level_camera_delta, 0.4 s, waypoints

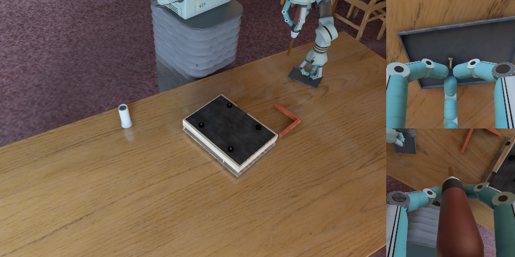R 387 629 1029, 3 100 -5, -84 0 -54, 23, tips 0 -20 144, 22 15 146, -11 5 142. L 583 987 1156, 0 100 0, -98 0 18, 8, tips 0 13 132, 11 -6 132, -10 -6 132. Base. Camera 1002, 1 77 64, 100 -1 0

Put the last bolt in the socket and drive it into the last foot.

R500499500500500500485t498521488i469477477m521491486 L499511499500500500499t500500500i500500500m499500500 B500500500
